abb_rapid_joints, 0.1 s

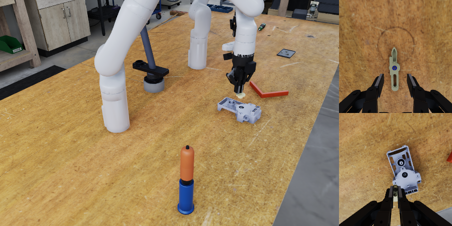R joints 36 33 -6 95 4 52 -70, 427 -23 139, 1 0 -100, 44 90 0, 8. L joints -58 31 28 118 -23 37 25, 138 703 85, 0 0 -100, 98 -22 0, 50. Camera 752 -1003 692, -46 69 -56, 84 55 -1
T_ROB_R: MoveAbsJ [36.3,33.1,-5.5,94.6,4.1,52.3,-69.7], vmax, fine, tool0;
T_ROB_R: g_MoveTo 8.4;
T_ROB_L: MoveAbsJ [-58.1,30.7,28.0,117.8,-23.4,36.6,24.5], vmax, fine, tool0;
T_ROB_L: g_MoveTo 50.2;

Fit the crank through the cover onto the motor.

T_ROB_R: MoveAbsJ [39.0,36.8,-6.0,92.6,4.9,50.6,-70.1], vmax, fine, tool0;
T_ROB_R: g_MoveTo 4.2;
T_ROB_L: MoveAbsJ [-58.2,30.8,28.0,117.7,-23.4,36.6,24.6], vmax, fine, tool0;
